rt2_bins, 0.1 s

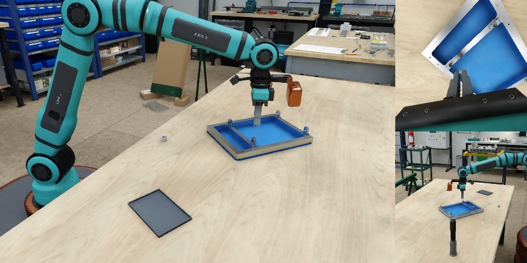R 814 181 99, 1 0 -100, -21 98 0, 6. Base. Camera 928 -765 518, -29 85 -44, 94 33 0

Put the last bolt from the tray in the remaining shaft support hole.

0 132 142 128 128 135 116 255 128 128 128
